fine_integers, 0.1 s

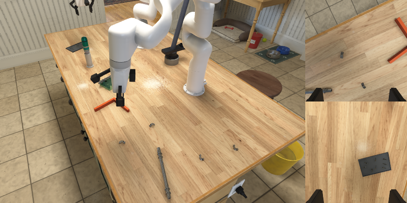R 422 -500 270, 0 0 -100, 100 9 0, 89. L 553 440 232, 7 -5 -100, -42 -91 2, 89. Camera 769 1074 771, -38 -65 -66, -87 50 0
42205,-49951,27030,-21185,-23147,48,8900,55336,43996,23177,30307,-6618,1299,8899

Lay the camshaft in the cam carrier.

42210,-49944,27032,-21181,-23138,47,8900,55337,52094,18921,30544,727,1865,8900
